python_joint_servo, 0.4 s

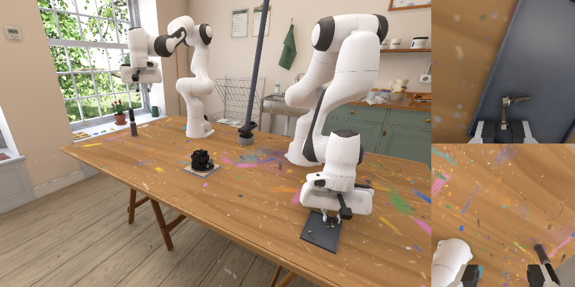R joints 14 -33 -17 147 -10 66 -32, 432 -398 1111, 0 0 -100, 58 -82 0, 47. L joints -26 28 -4 146 -29 -7 -159, 484 545 777, 20 8 -98, 35 -94 0, 16. Camera 1137 532 1252, -77 -52 -37, -56 83 0
right.servo_j([0.241, -0.585, -0.305, 2.563, -0.180, 1.146, -0.554])
right.gripper.move(0.047)
left.servo_j([-0.457, 0.485, -0.062, 2.553, -0.508, -0.122, -2.778])
left.gripper.move(0.016)

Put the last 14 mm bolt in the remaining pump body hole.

left.servo_j([-0.464, 0.469, -0.056, 2.561, -0.511, -0.114, -2.778])
left.gripper.move(0.000)
